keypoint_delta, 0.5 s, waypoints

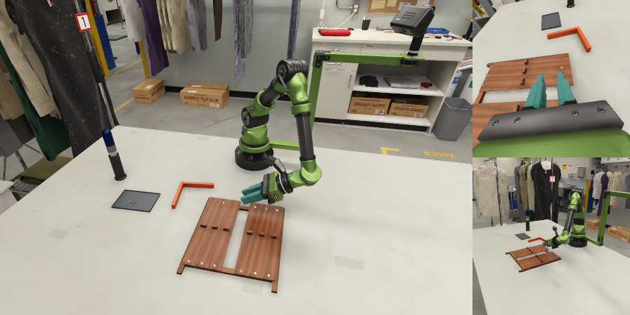R 22 610 671, -87 48 11, 12 0 99, 24. Camera 691, -1 56 83, 100 2 0

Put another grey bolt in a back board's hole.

R362470481529548459538548533
